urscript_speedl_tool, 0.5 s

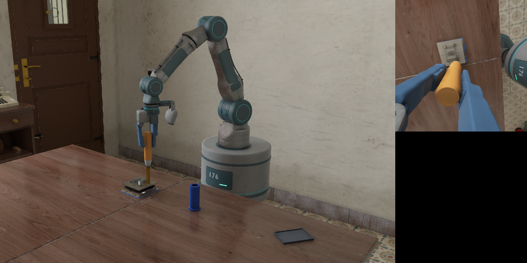R -187 534 1718, -1 100 0, 92 1 40, 32. Base. Camera 1505, 0 27 96, 100 -1 0

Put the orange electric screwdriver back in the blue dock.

speedl(in_tool([-0.037, 0.018, -0.110, 0.00, 0.00, 0.00]), a=5)
rq_move(255)
set_base([0.000, 0.000, 0.000])
